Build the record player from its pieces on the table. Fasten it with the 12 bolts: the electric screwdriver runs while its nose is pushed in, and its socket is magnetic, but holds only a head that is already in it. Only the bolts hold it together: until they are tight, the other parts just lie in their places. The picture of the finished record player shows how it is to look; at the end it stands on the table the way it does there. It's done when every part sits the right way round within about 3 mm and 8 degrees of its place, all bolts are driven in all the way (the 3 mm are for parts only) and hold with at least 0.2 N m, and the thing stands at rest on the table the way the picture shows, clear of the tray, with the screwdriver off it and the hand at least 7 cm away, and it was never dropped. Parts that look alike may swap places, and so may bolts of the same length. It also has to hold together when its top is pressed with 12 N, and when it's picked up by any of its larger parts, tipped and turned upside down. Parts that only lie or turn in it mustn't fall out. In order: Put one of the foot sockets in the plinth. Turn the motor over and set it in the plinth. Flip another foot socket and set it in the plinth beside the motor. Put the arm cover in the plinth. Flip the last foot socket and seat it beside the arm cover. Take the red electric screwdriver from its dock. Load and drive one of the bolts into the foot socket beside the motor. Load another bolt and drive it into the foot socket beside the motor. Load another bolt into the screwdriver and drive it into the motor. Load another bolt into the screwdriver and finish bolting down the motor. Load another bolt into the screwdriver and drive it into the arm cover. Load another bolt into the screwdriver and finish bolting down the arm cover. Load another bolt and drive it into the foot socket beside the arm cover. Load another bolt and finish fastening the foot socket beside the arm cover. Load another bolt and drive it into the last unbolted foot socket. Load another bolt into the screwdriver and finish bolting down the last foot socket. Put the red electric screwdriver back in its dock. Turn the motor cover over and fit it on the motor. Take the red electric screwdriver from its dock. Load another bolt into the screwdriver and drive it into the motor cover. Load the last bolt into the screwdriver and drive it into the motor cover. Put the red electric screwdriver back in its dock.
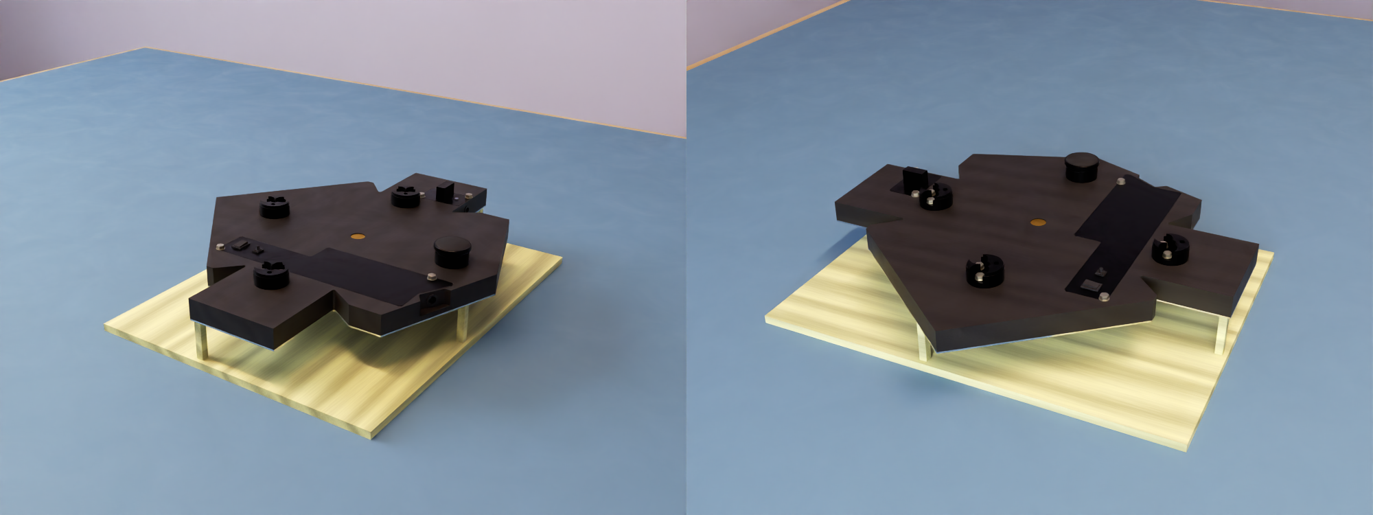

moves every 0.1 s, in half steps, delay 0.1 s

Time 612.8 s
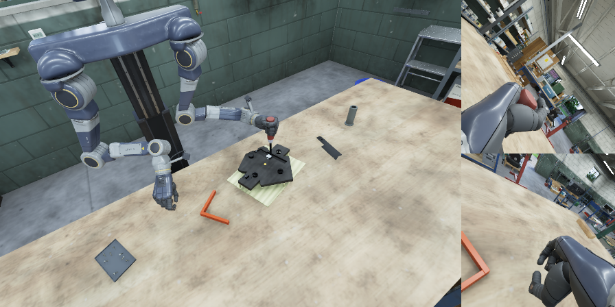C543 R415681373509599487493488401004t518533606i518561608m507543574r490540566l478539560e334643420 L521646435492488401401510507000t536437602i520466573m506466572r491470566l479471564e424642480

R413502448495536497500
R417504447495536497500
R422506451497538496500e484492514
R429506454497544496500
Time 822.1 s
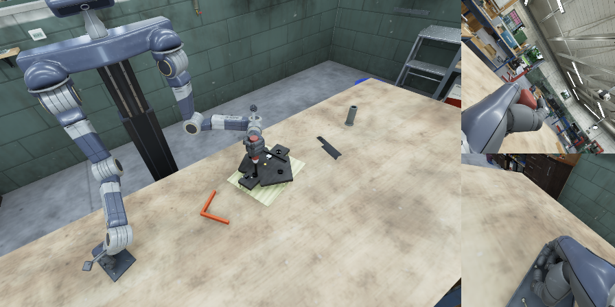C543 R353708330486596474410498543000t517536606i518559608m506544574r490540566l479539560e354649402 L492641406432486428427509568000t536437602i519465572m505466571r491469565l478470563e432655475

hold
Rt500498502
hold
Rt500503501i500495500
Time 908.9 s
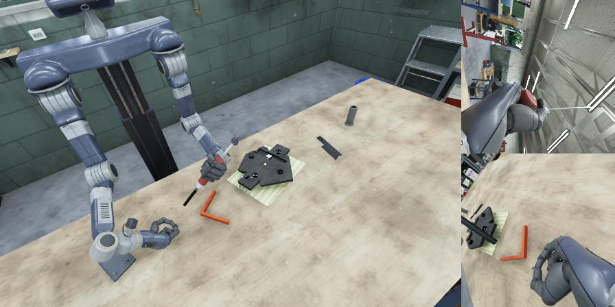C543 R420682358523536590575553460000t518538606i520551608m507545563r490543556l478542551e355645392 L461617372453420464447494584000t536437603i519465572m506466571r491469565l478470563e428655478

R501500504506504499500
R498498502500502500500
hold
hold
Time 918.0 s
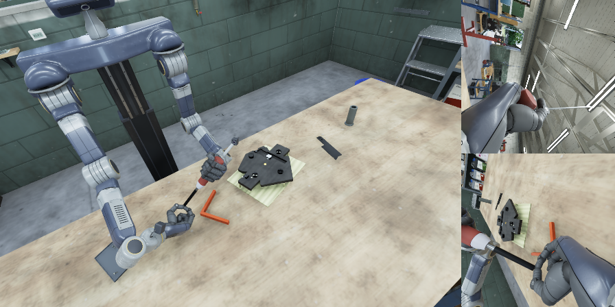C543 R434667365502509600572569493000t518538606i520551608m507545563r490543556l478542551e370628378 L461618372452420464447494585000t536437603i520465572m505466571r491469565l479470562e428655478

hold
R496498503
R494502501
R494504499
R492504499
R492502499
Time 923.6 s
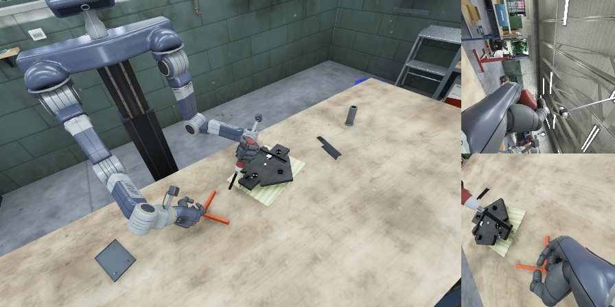C543 R446669373496558581578553466001t517536606i518559608m506543574r490540565l479539559e369639391 L491621390436446445436498576000t536437603i520465572m505466570r491469565l478470563e436654473

R560486590442492492500 L585510558517488467500
R558488591442490492500 L585512558517488467500
R558488591442490492500 L585518554516488469500
R560486590442492492500 L571524546514490474500
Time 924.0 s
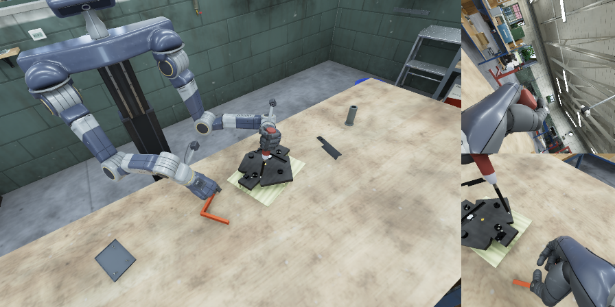C543 R460667392496588547583530452001t517536606i518559608m506543574r490540566l479539559e370643401 L511626403432470433429505570000t536437603i519465571m505466570r491469565l478470563e451651470

R561486586444492492500 L556526538513492476500
R554490575448492493500 L536528527510494482500m500487489
R542494563455494495500 L518528515506496489500e522490511
R529496546467496495500 L503522506
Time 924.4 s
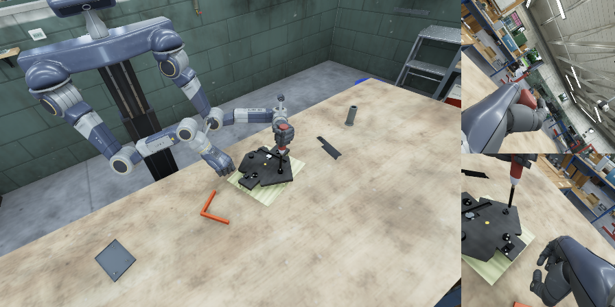C543 R472666408498600510586506450001t517536606i518559608m506543574r490540566l479539559e376641406 L520634409432483429427509568000t536437603i520465571m505466570r491469565l478470563e459648471

R519496530479496497500 L498512500
R506498515 L495504497
R501498504498500498500
L496496501502500498500
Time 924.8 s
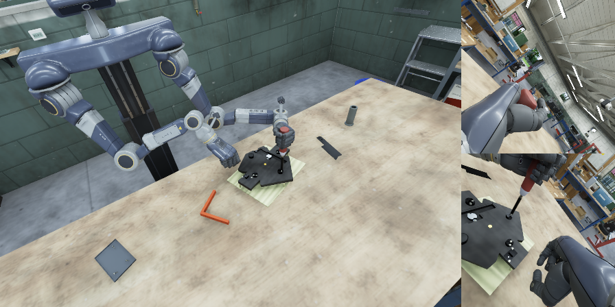C543 R475666411500600500587500451001t517536606i518559608m506543574r490540566l479539559e379640408 L521636408432484428427509568000t536437603i520465571m505466570r491469565l478470563e459647472

hold
Lr498487488
hold
R496498501
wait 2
Lr499487489
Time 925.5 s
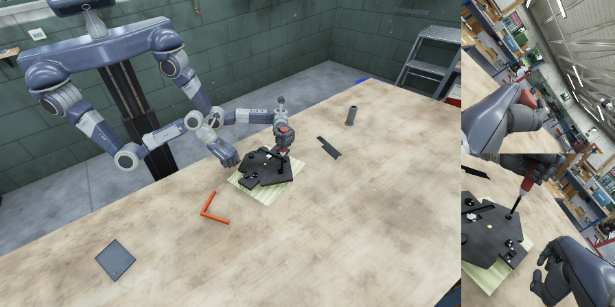C543 R475666411500600500587500451001t517536606i518559608m506543574r490540566l479539559e379640408 L521636409432484428427509568000t536437603i520465571m505466570r491469565l478470562e459647472

hold
hold
Lm500487489l500491484
hold
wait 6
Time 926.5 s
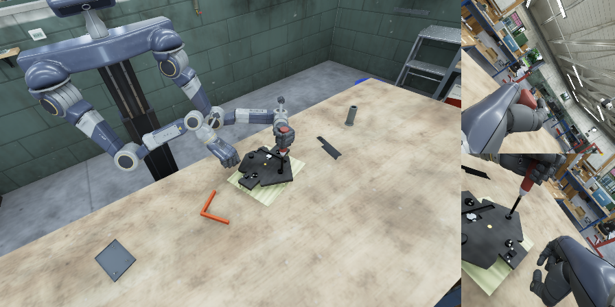C543 R475666411500600500587500451001t517536606i518559608m506543574r490540566l479539559e379640408 L521636409432484428427509568000t536437603i520465571m506466570r491469565l478470562e459647472

hold
hold
hold
hold
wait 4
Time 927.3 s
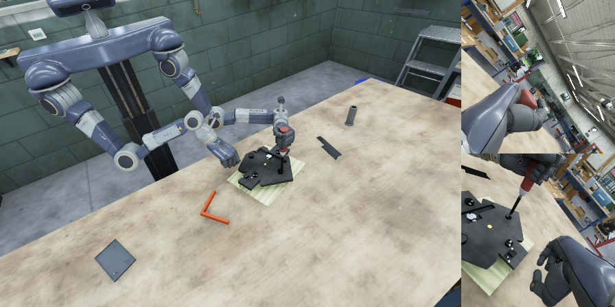C543 R475666411500600500587500451001t517536606i518559608m506543574r490540566l479539559e379640408 L520636409432484428427509568000t536437603i520465571m506466570r491469565l478470562e459647472

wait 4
L496498501
hold
L496498501
L496500499
Lr498487490
Li502491485
hold
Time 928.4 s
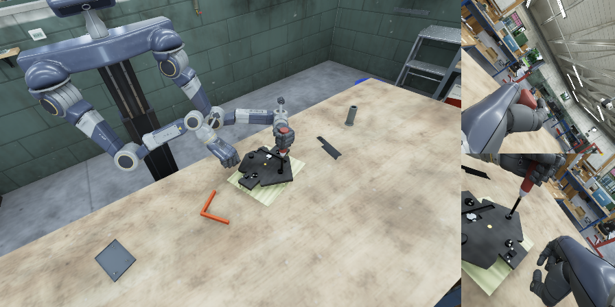C543 R475666411500600500587500451001t517536606i518559608m506543574r490540566l479539559e379640408 L520637408432484428427509568000t536437603i520465571m506466570r491469565l478470562e459647472

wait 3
Lr499487489
hold
hold
Li501491485
hold
hold
L496498501
L498500500
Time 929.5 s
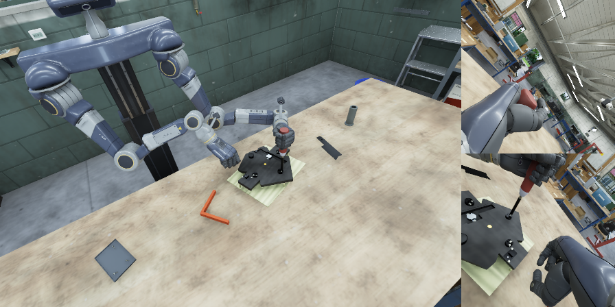C543 R475666411500600500587500451001t517536606i518559608m506543574r490540566l479539559e379640408 L520637408432484428427509568000t536437603i520465571m506466570r491469565l478470562e459647472

L498502502
L498502502
L498502502
L496500501
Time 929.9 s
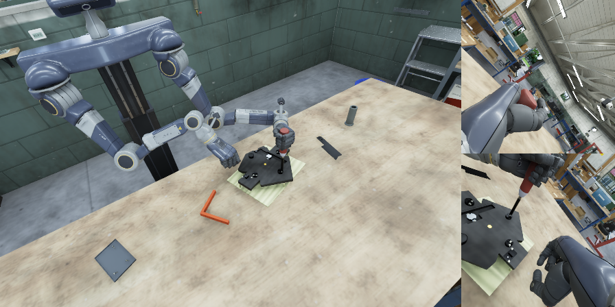C543 R475666411500600500587500451001t517536606i518559608m506543574r490540566l479539559e379640408 L521638409432484428427509568000t536437603i520465571m506466570r491469565l478470562e460647472

L496498501
hold
hold
hold
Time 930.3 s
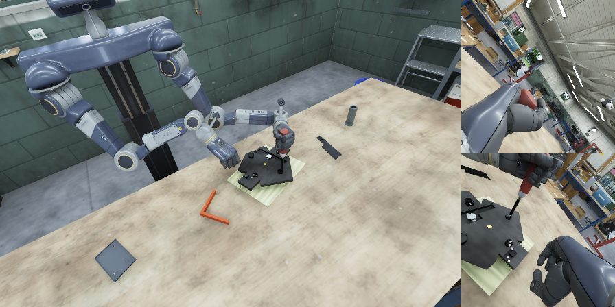C543 R475666411500600500587500451001t517536606i518559608m506543574r490540566l479539559e379640408 L521638409432484428427509568000t536437603i520465571m506466570r491469565l478470562e460647472

hold
hold
hold
hold
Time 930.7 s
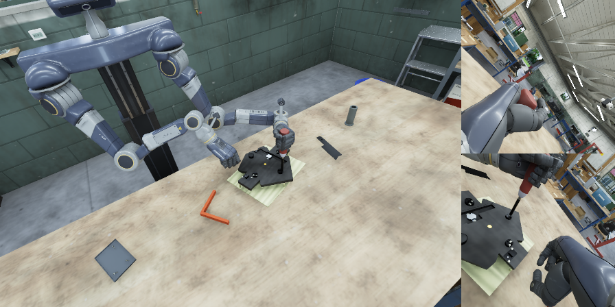C543 R475666411500600500587500451001t517536606i518559608m506543574r490540566l479539559e379640408 L521638409432484428427509568000t536437603i520465571m506466570r491469565l478470562e460647472

hold
hold
L496500501
L494502499
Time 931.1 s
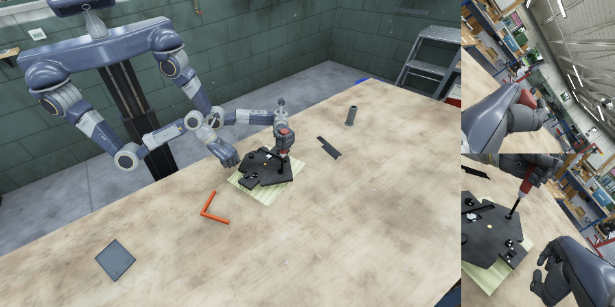C543 R475666411500600500587500451001t517536606i518559608m506543574r490540566l479539559e379640408 L521638409432484428427509568000t536437603i520465571m506466570r491469565l478470562e460647472

L494502499
Ll501491484
L496500501
L496502501500500500500
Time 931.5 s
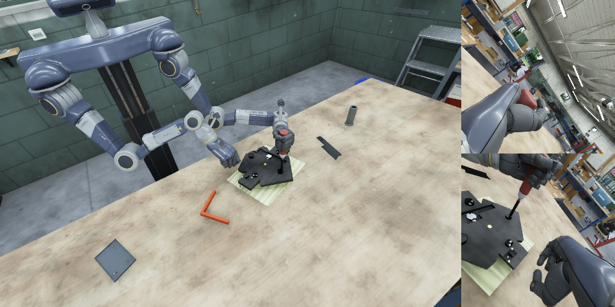C543 R475666411500600500587500451001t517536606i518559608m506543574r490540566l479539559e379640408 L520639408432484428427509568000t536437603i520465571m506466570r491469565l478470562e459647472

hold
L498502498
L500502500
L500502502
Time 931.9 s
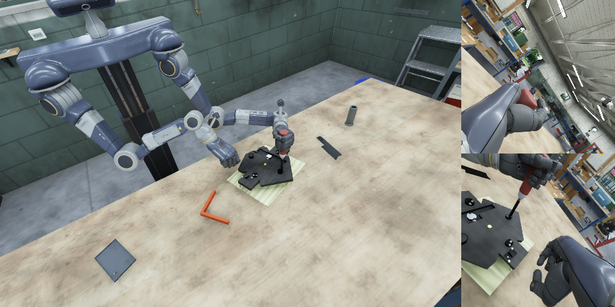C543 R475666411500600500587500451001t517536606i518559608m506543574r490540566l479539559e379640408 L520639408432484428427509568000t536437603i520465571m506466570r491469565l479470562e460647471

L497502505
hold
L494502503
L494502501
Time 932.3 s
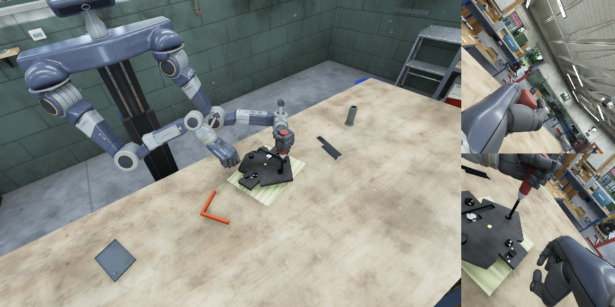C543 R475666411500600500587500451001t517536606i518559608m506543574r490540566l479539559e379640408 L520639408432484429427510568000t536437603i520465571m506466570r491469565l479470562e459647472

L496502499l500491485
L498502498
hold
L498500500
